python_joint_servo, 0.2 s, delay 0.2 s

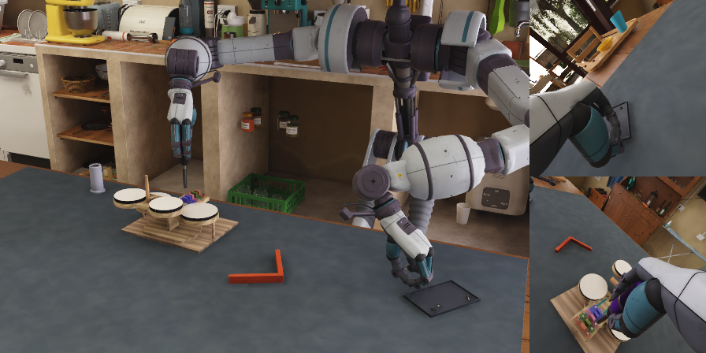R joints 36 81 -4 117 79 -61 8, 627 -456 975, -1 -1 -100, 94 35 -1, 25, tips 22 36 153, 34 81 154, 9 82 154. L joints 103 36 -94 94 48 -108 126, 757 235 794, -8 10 -99, -35 -94 -6, 0, tips 24 -50 133, 28 -66 135, 9 -54 84. Torso joints 419. Base. Camera 2017 472 1547, -84 -41 -37, -44 90 0
right.servo_j([0.630, 1.410, -0.066, 2.037, 1.374, -1.071, 0.133])
right.gripper.move(0.025)
right.move_thumb(0.022, 0.036, 0.153)
right.move_index(0.034, 0.081, 0.154)
right.move_middle(0.009, 0.082, 0.154)
left.servo_j([1.805, 0.632, -1.643, 1.642, 0.845, -1.889, 2.194])
left.gripper.move(0.000)
left.move_thumb(0.024, -0.050, 0.133)
left.move_index(0.028, -0.066, 0.135)
left.move_middle(0.009, -0.054, 0.084)
torso.move(0.419)
base.move(0.000, 0.000, 0.000)

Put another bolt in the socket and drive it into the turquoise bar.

right.servo_j([0.627, 1.412, -0.064, 2.038, 1.375, -1.069, 0.133])
right.gripper.move(0.010)
right.move_thumb(0.024, 0.063, 0.144)
right.move_index(0.031, 0.070, 0.151)
right.move_middle(0.009, 0.067, 0.148)
left.servo_j([1.863, 0.588, -1.698, 1.659, 0.830, -1.878, 1.961])
left.move_thumb(0.025, -0.051, 0.132)
left.move_index(0.028, -0.064, 0.134)
left.move_middle(0.009, -0.054, 0.085)
